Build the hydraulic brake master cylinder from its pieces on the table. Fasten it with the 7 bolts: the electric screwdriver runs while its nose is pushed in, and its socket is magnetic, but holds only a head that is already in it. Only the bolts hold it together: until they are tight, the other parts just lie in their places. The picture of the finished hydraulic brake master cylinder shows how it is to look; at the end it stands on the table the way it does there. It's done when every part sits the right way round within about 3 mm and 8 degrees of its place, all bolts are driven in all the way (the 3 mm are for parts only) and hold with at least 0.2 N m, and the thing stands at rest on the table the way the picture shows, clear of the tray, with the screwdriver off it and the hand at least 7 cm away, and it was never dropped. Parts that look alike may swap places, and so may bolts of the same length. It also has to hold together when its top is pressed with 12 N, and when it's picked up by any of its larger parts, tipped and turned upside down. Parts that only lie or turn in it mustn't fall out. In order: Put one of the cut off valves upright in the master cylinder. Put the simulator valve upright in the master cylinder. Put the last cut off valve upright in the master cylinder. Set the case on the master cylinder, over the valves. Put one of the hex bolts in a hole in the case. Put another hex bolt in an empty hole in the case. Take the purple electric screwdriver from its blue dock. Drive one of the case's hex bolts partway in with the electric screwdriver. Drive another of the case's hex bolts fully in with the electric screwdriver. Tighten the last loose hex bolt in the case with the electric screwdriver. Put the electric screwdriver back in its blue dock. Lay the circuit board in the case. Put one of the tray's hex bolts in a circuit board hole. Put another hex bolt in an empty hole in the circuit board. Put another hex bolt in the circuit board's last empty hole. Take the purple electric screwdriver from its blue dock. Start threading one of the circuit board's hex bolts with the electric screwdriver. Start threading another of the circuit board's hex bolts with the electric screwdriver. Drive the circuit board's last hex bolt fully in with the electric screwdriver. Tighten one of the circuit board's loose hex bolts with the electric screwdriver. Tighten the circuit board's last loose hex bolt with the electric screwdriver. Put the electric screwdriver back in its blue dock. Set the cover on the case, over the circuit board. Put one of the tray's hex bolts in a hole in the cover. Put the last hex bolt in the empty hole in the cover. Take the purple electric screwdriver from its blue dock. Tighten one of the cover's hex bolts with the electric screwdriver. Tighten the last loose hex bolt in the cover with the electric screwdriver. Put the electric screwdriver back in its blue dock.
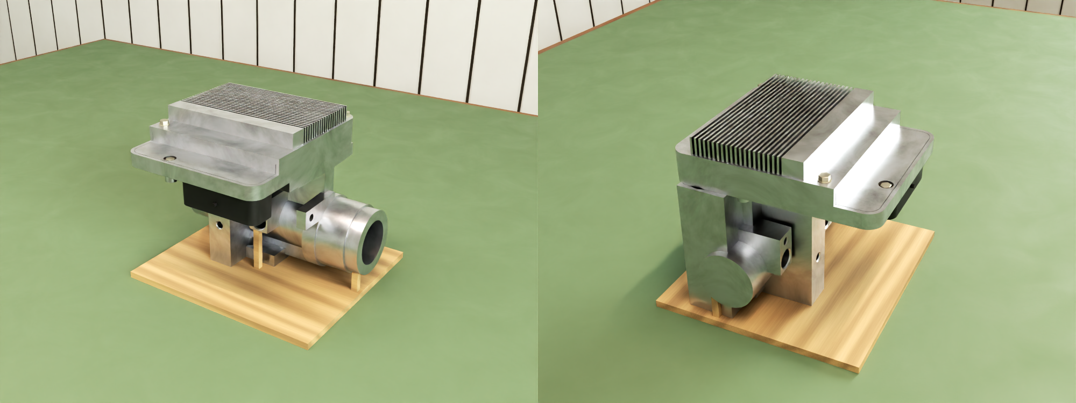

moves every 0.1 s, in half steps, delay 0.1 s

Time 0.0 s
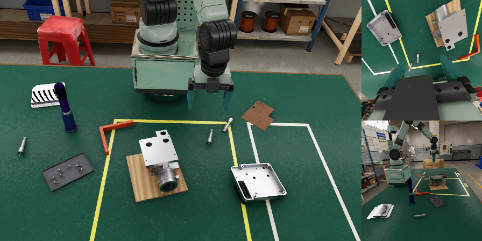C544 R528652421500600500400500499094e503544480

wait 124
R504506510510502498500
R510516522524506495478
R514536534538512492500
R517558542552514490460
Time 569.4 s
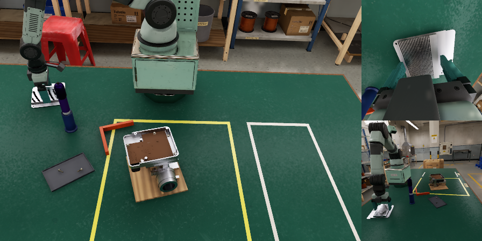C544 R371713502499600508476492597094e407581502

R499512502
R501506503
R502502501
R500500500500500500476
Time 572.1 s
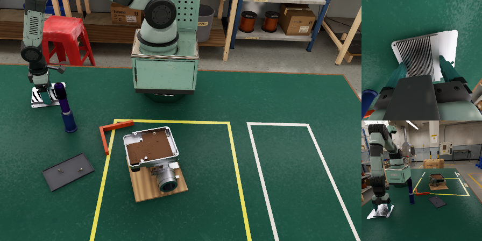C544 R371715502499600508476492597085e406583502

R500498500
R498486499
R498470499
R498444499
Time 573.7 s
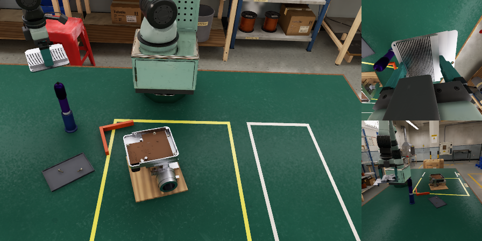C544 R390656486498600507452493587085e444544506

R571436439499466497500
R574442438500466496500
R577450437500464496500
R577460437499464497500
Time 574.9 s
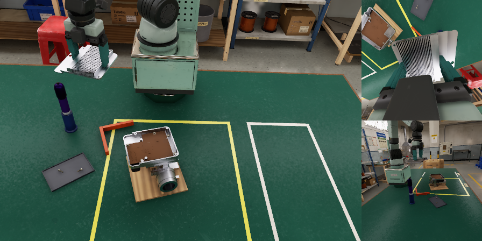C544 R442633445500600504403499523085e473534507

R592510437498464499500
R592516437499466497500e487510464
R589522438499466497500
R585532438498468499500
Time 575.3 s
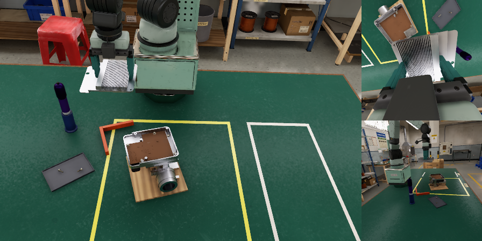C544 R462636431500600503400500496085e472535500

R582542439496472498500
R577556446498476499500
R569568451498480499500
R558578460498488499500
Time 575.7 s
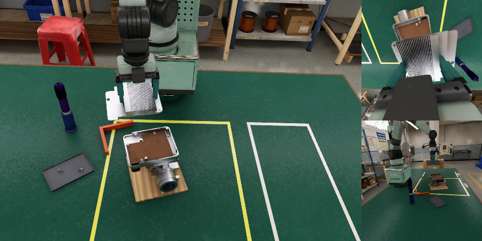C544 R479647419500600502403500476085e470541486

R551588467498494499500
R539594475
R525588482
R512574492
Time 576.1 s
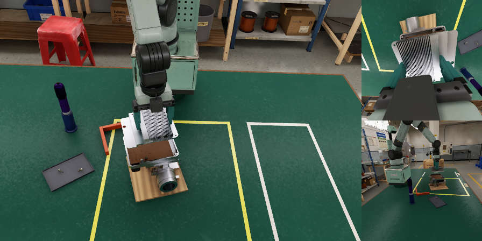C544 R490666413500600501404500471085e471550470

R503552499
R497536501
R498524499
hold
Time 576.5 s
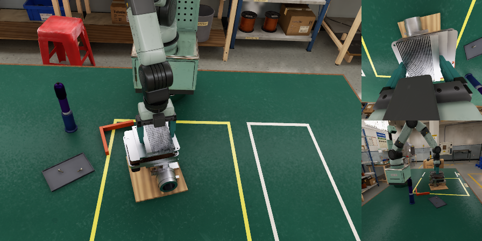C544 R491678412500600501404500472085e472557461

R500500500
hold
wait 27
R499498502504500502500
R498500504508500501500
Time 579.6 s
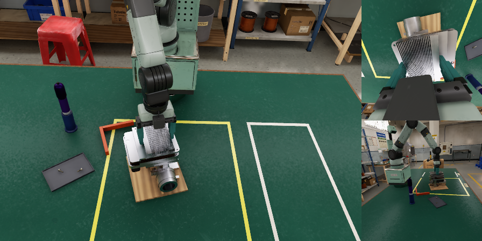C544 R490679412500600501404500472085e472557461

R498504504508500501500
R499506502506500502500
R500504500504500502500
R500504500
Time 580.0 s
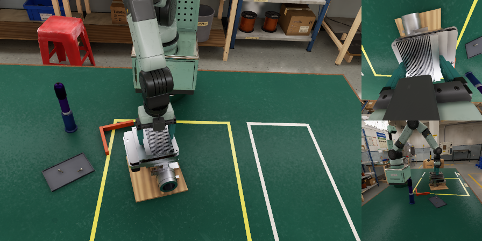C544 R490680413498600506404500472085e472559459

R501504498
R502500496
R502498496496500498500
R500500500494500498500
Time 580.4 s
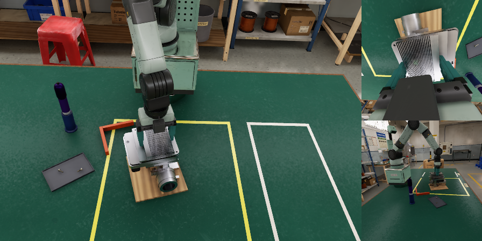C544 R490681412499600507404501472085e472560458

R499502502494500499500
R499504502
R499504502500500500500e493506497
R499504502
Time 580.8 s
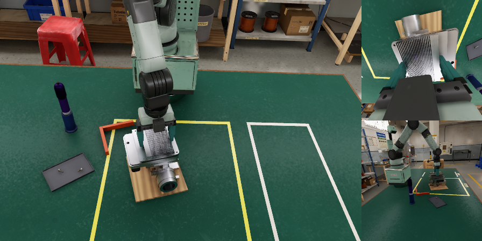C544 R490682412499600503404500472085e472559458

R500502500
hold
R500500500
R500502500496500498500
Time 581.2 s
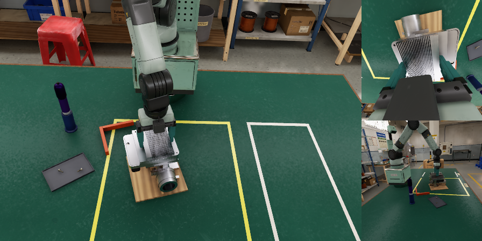C544 R490683412499600503404500472085e471560458

R498502499
hold
R498500499
hold
R498502499
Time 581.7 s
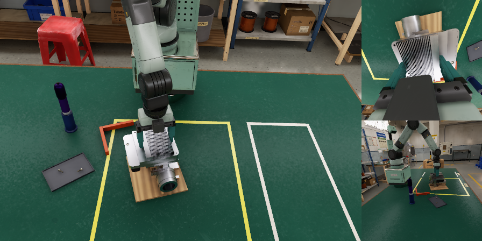C544 R490683412500600501404500472085e471560458

hold
hold
hold
hold
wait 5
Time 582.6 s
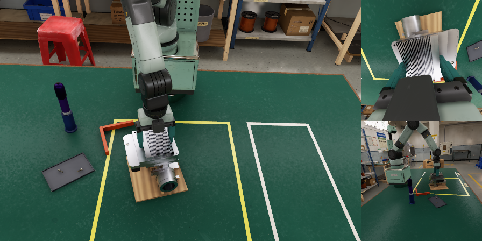C544 R490683412500600501404500472085e471560458

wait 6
R500504500500500500514
hold
hold
hold
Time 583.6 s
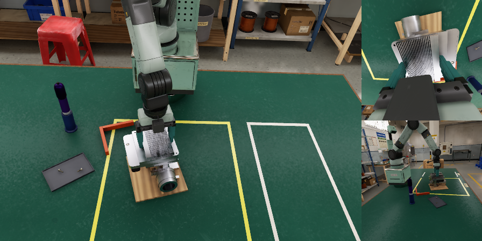C544 R490683412500600501404500472094e471560458

hold
hold
R500496500
R499482502
R499472502
